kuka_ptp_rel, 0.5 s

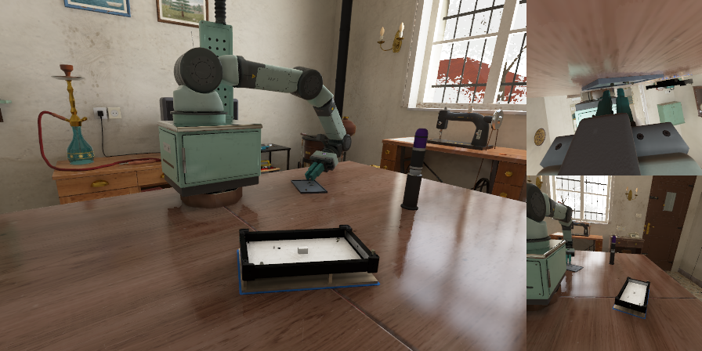R joints -84 86 12 55 -21 101 -2, 47 382 33, 18 -85 -49, 98 20 0, 12. Camera 793 -322 307, -81 53 -27, 54 84 2

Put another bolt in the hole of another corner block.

PTP_REL {A1 -0.19, A2 1.03, A3 -0.13, A4 -0.72, A5 -0.23, A6 -0.56, A7 -0.03}
GRIP(12.1)
